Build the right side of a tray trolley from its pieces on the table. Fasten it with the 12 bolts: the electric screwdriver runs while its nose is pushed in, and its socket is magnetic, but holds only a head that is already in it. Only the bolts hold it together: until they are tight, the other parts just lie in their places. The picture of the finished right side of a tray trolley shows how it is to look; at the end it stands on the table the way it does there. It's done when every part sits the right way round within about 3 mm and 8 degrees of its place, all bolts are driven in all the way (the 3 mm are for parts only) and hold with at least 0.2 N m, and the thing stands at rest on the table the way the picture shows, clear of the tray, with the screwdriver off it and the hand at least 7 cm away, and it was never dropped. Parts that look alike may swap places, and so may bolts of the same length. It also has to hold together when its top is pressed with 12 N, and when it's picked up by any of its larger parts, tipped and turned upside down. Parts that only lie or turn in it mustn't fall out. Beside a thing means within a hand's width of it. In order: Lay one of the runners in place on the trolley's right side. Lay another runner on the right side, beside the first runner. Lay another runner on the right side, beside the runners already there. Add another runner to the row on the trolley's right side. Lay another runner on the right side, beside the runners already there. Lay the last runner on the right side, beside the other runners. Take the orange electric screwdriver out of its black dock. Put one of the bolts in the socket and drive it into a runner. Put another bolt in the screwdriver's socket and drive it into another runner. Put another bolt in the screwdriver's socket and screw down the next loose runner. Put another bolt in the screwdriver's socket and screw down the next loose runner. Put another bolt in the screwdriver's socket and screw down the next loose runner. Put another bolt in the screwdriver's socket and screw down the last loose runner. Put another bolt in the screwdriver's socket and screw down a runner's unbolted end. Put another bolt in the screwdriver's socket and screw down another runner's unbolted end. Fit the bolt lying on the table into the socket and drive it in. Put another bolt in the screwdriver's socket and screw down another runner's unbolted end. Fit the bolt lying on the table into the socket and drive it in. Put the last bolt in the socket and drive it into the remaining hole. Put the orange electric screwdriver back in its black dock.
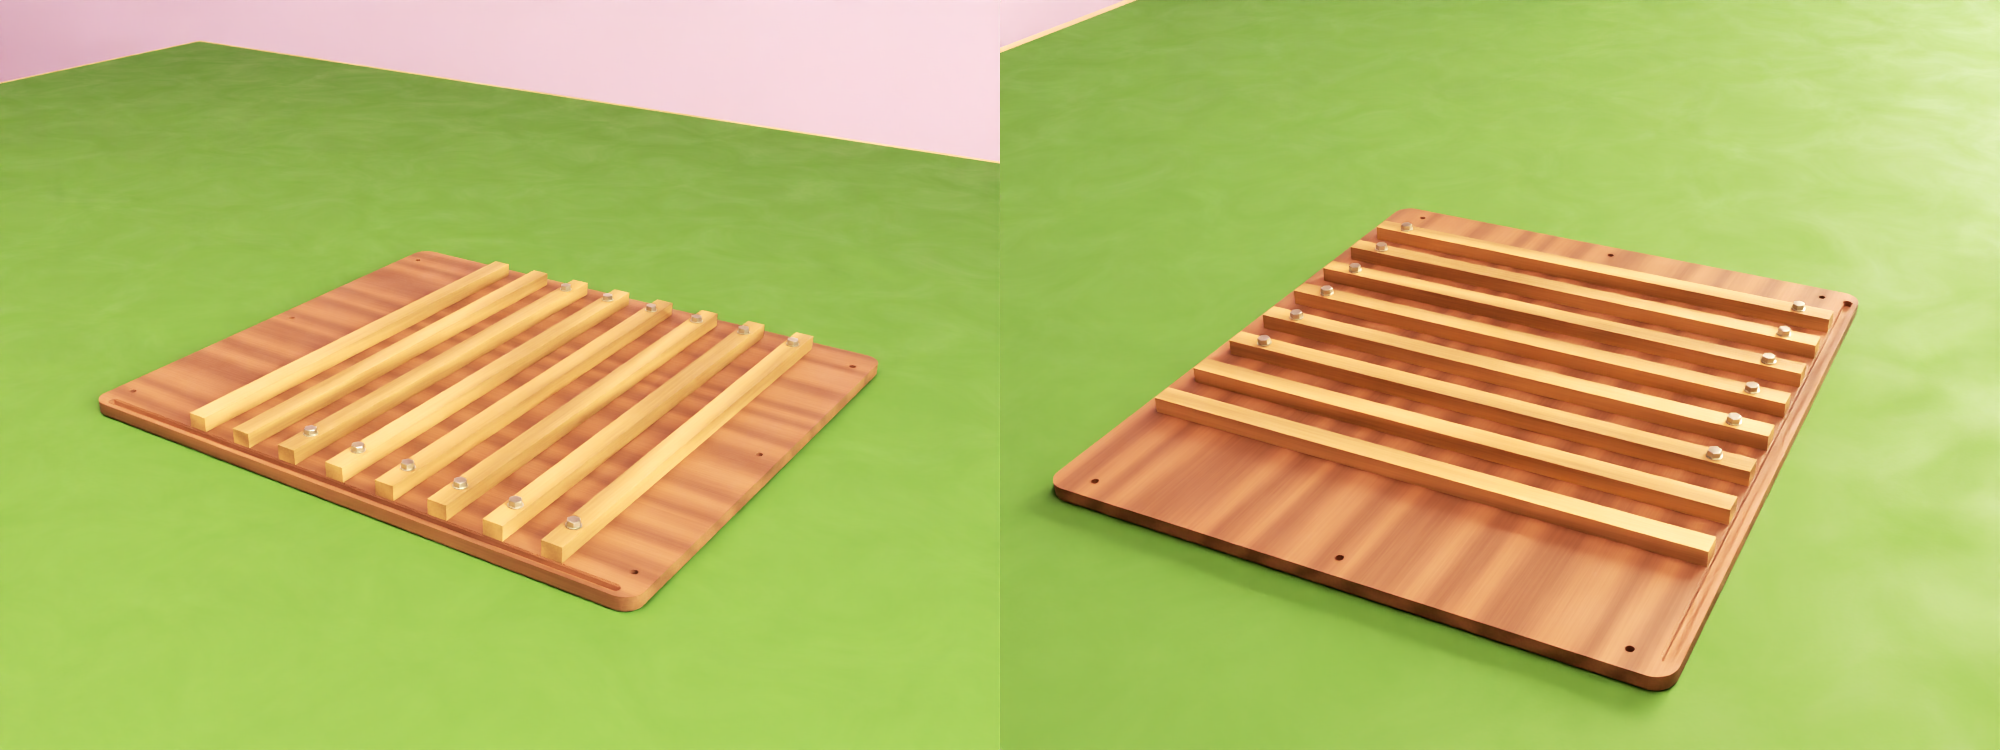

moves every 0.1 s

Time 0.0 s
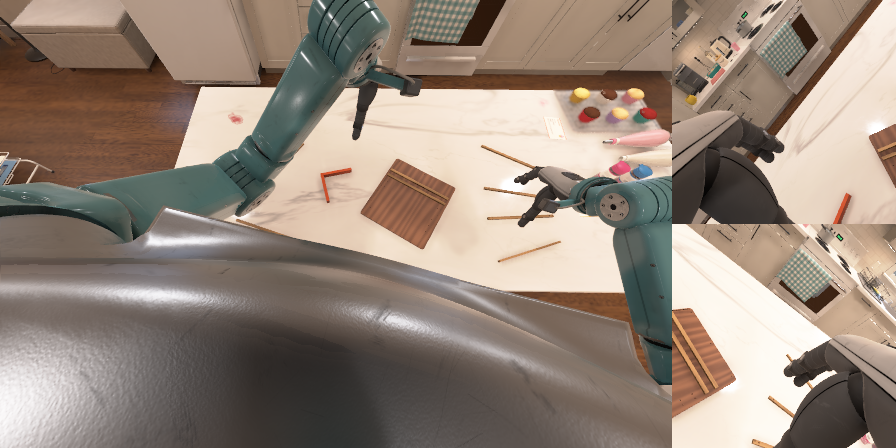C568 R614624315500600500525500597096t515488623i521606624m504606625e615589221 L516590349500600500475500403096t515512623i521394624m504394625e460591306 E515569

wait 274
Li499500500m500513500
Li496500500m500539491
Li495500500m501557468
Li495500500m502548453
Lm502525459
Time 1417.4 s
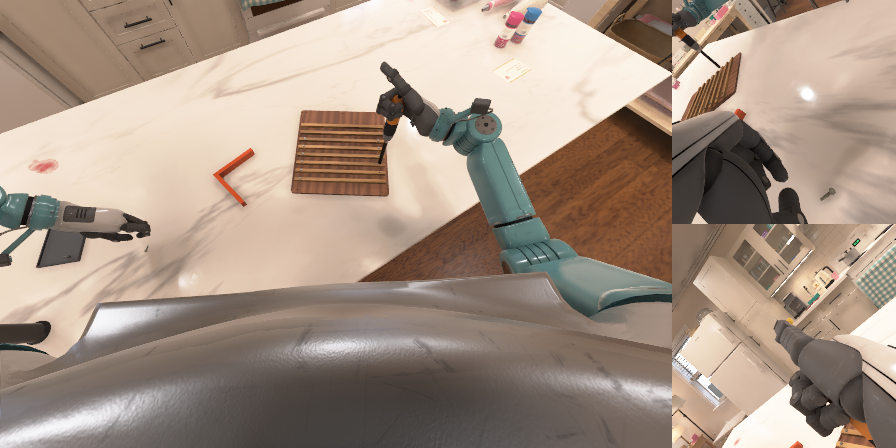C568 R516583343406498467467495594000t565595579i522538559m505536557e587597267 L381628292500600500403500476002t518466606i518440608m506456574e368556225 E496568

hold
hold
hold
R500504500
hold
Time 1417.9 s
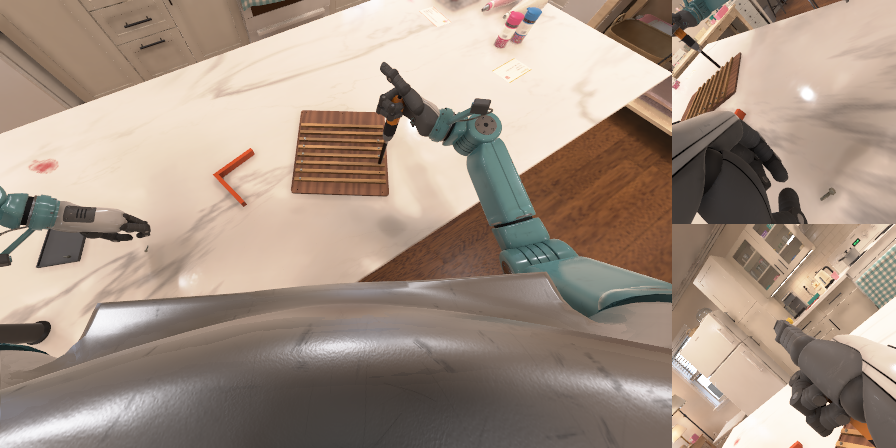C568 R516583343406498467467495594000t565595579i522538559m505536557e587597267 L381628292500600500403500476002t518466606i518440608m506456574e368556225 E496568

hold
hold
R500504500
hold
hold
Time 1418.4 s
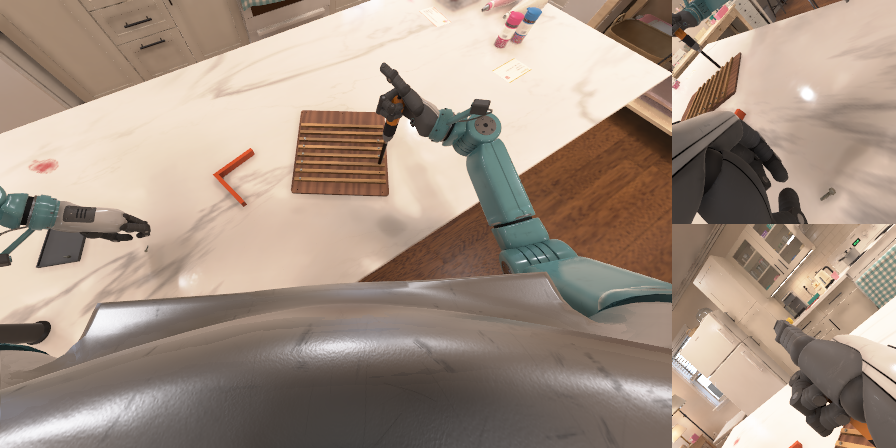C568 R516584343406498467467495594000t565595579i522538559m505536557e587598267 L381628292500600500403500476002t518466606i518440608m506456574e368556225 E496568

hold
hold
R500504500
hold
hold
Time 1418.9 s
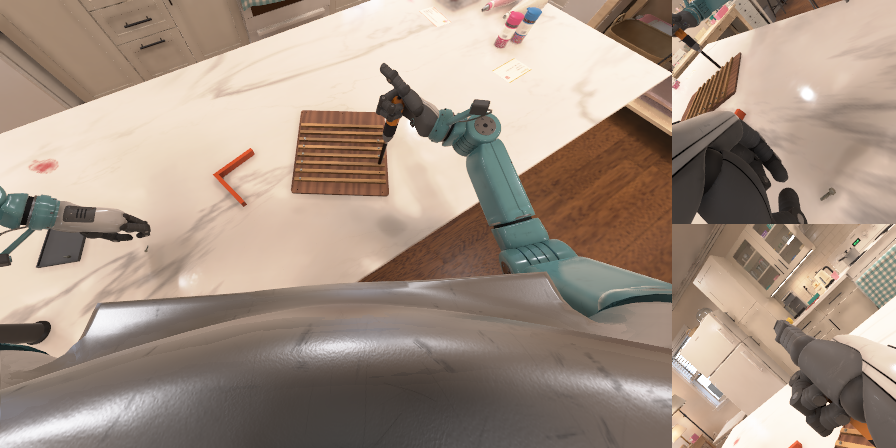C568 R516584343406498467467495594000t565595579i522538559m505536557e587598267 L381628292500600500403500476002t518466606i518440608m506456574e368556225 E496568

hold
R500504500
hold
hold
R500504500
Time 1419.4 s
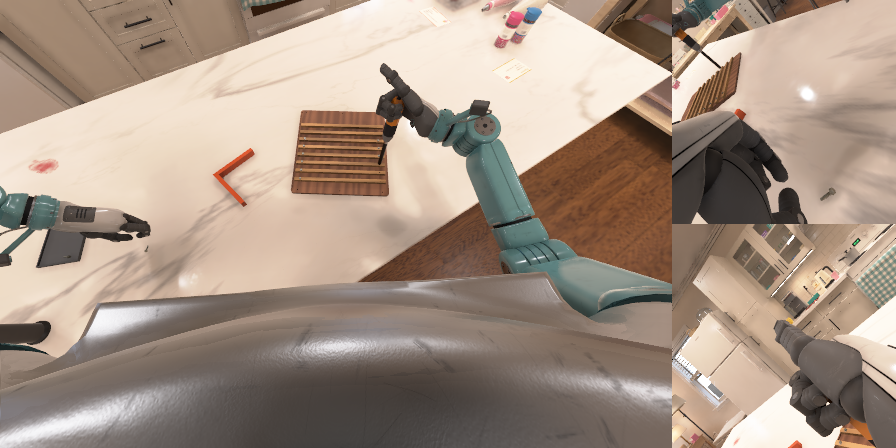C568 R516584343406498467467495594000t565595579i522538559m505536557e587598267 L381628292500600500403500476002t518466606i518440608m506456574e368556225 E496568

hold
hold
R500504500
hold
hold
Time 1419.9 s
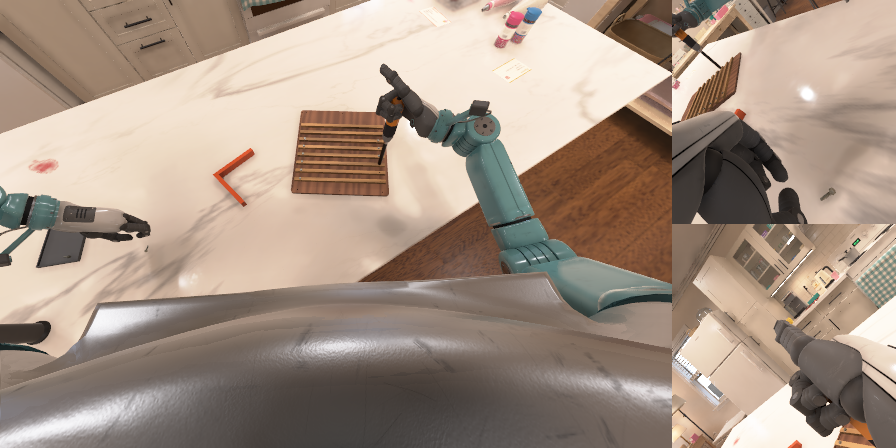C568 R516584343406498467467495594000t565595579i522538559m505536557e587598267 L381628292500600500403500476002t518466606i518440608m506456574e368556225 E496568

R500504500
hold
hold
R500504500
hold
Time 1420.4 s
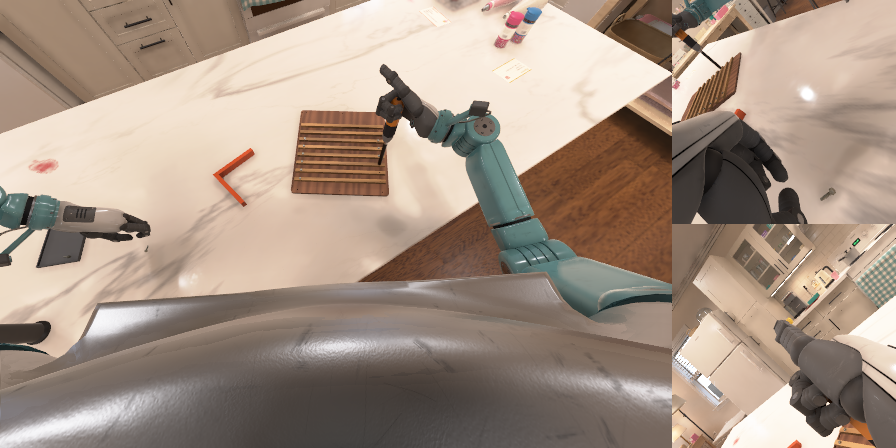C568 R516584343406498467467495594000t565595579i522538559m505536557e587598267 L381628292500600500403500476002t518466606i518440608m506456574e368556225 E496568

hold
hold
hold
Re471513494
hold
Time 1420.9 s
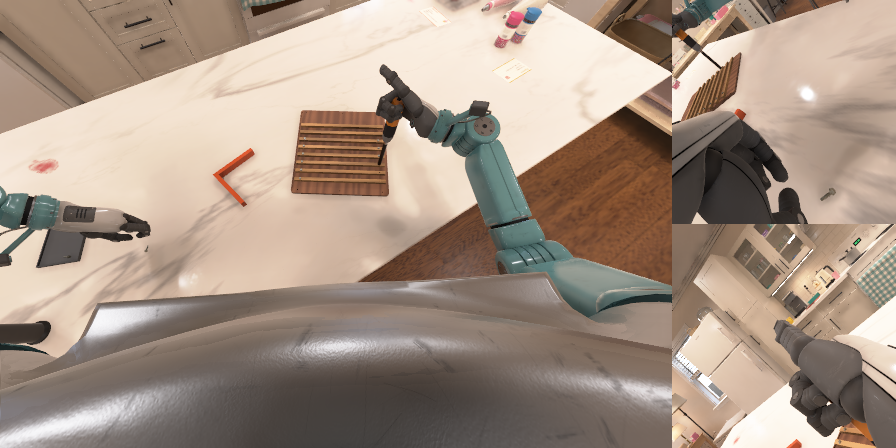C568 R516584343406498467467495594000t565595579i522538559m505535556e582600266 L381628292500600500403500476002t518466606i518440608m506456574e368556225 E496568

hold
hold
hold
R501504500
R500504500
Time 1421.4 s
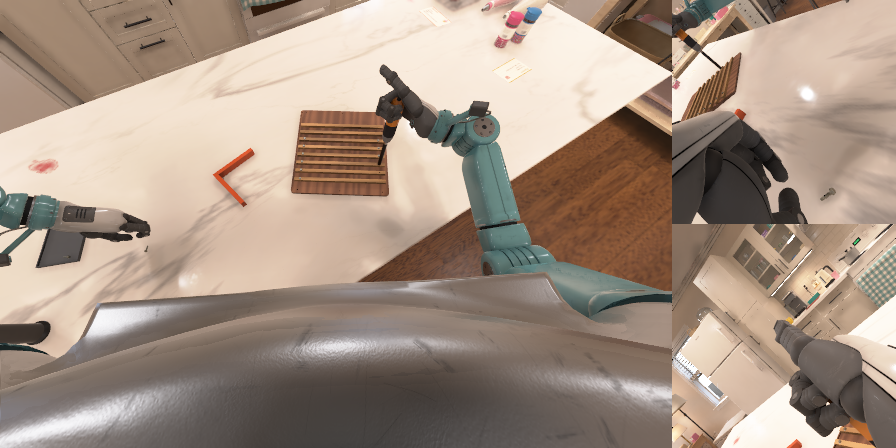C568 R516584343406498467467495594000t565595579i522538559m505535557e580601266 L381628292500600500403500476002t518466606i518440608m506456574e368556225 E496568

hold
R500504500
hold
hold
hold
hold
R500504500
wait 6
R500502500
R502500498500500502500
R506500492504500504500
R510501485508500507500
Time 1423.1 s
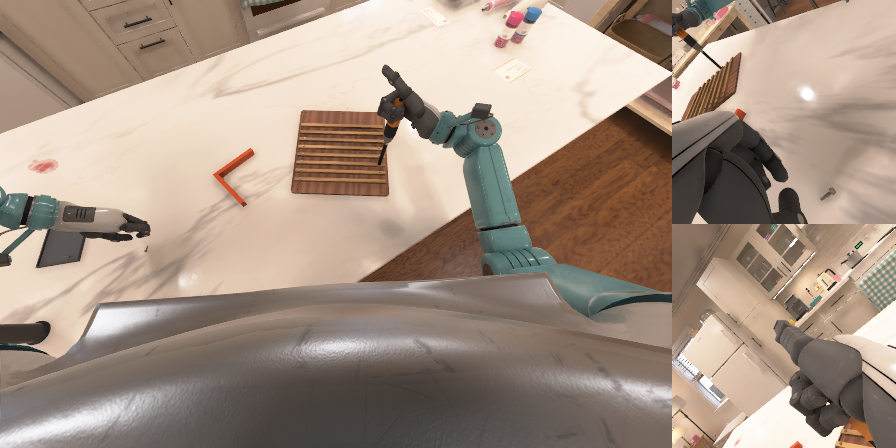C568 R519583342405498468468492594000t565595579i522538560m505536557e581600264 L382627294500600500403500477002t518466606i518440608m506456574e369555226 E496568

R514503480511500509500
R516505477512500510500
R516507476513500511500
R515508477513500510500
R512507483510499508500
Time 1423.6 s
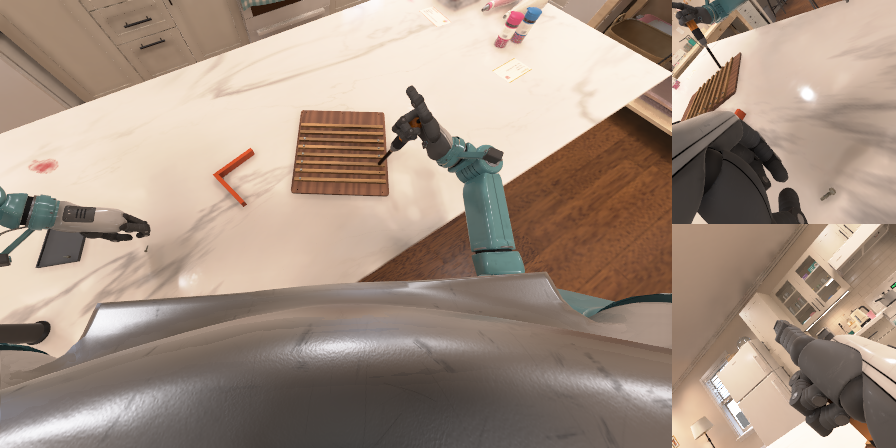C568 R525585330406490466472465589000t565595579i522538560m505536557e576605254 L381628292500600500403500476002t518466606i518440608m506456574e368556225 E496568

R508505489506499506500
R504501493503499503500
R502496496
R502488497
R502483497
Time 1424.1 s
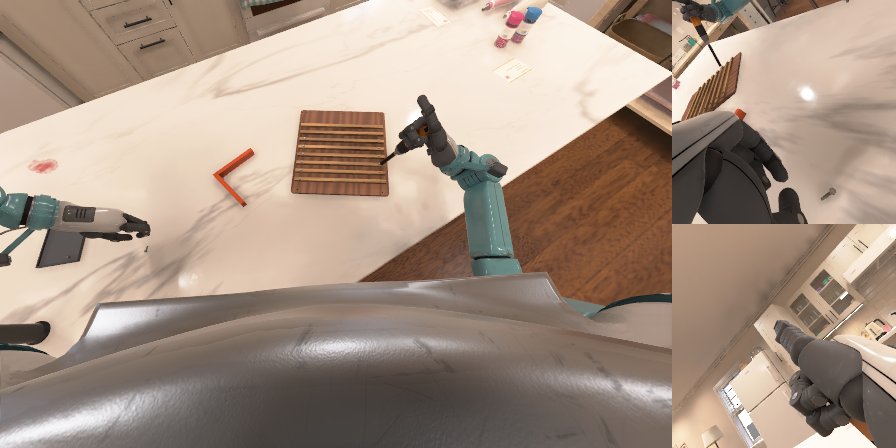C568 R530584326407488466473459587000t565595579i522538560m505535557e576605251 L382627294500600500403500477002t518466606i518440608m506456574e369555226 E496568

R501481498e507498499
R500483500
R500489500
hold
hold
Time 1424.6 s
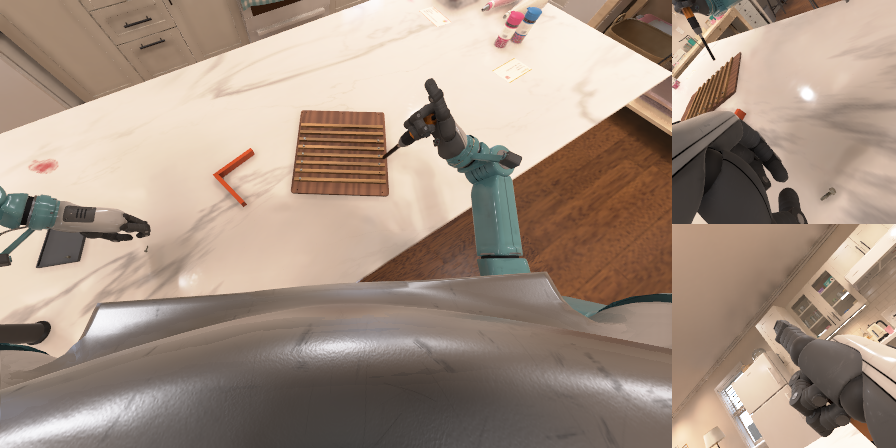C568 R530576326407487465473459587000t565595579i522538560m505535557e579604251 L382627294500600500403500477002t518466606i518440608m506456574e369555226 E496568

hold
hold
hold
R500500500
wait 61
L500502498500500499500
L499506495501500498500
L499512492501501497500i500502499
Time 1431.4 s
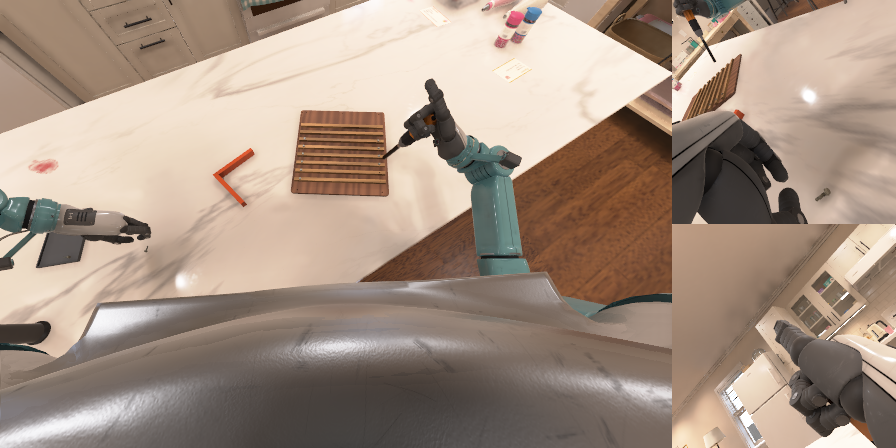C568 R530576326407487466473459587000t565595579i522538560m505535557e578604251 L382629292502600501403502477002t518466606i518440608m506456574e369556226 E496568

L499517490501501495500t501497499i501504498m500500498
L499517492501501496500t501495497i501506497m500500497e504511499
L499515495501500498500t500499500i500500501m500500501
L499512498500500499500i499498501m500500502
L500509499
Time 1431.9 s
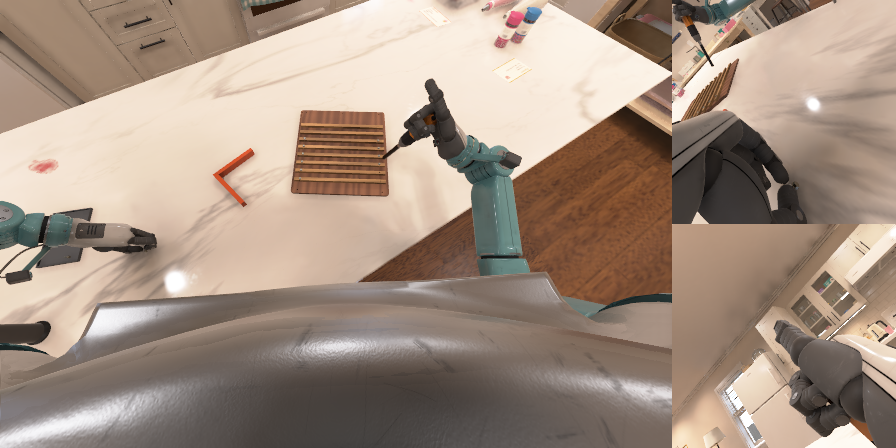C568 R530576326407487466473459587000t565595579i522538560m505535557e578604251 L382636289507600501403507478000t518464606i518442608m506457574e371562225 E496568

L500506500t500502501i500499500
L500505500
hold
hold
hold
L500502499t499501501
hold
hold
hold
Lt500502502
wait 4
Lt499502502
Lt499502503
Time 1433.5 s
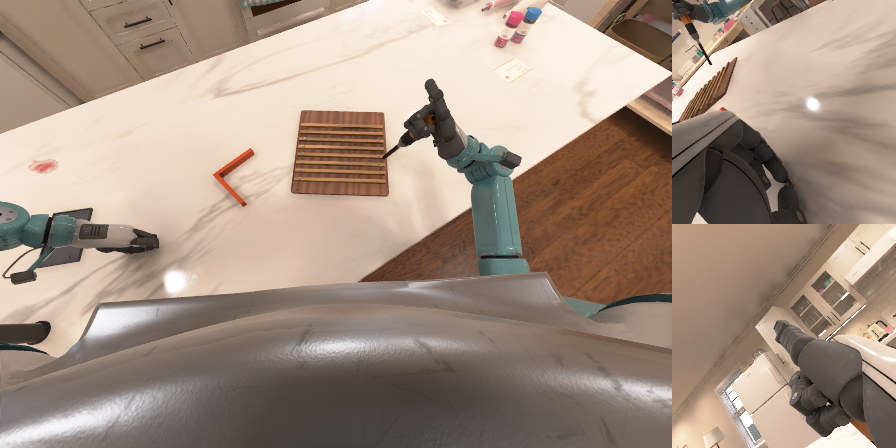C568 R528578325407487465473459587000t565595579i522538560m505535557e577605252 L380639288507600502403507477000t518464606i518441608m506457574e371564224 E496568

hold
hold
L500503500t500503502
hold
Lt499503502
hold
Lt499504502
hold
hold
Lt499504503
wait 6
Lt499497501i500505500
Lt500497500
Lt500497500
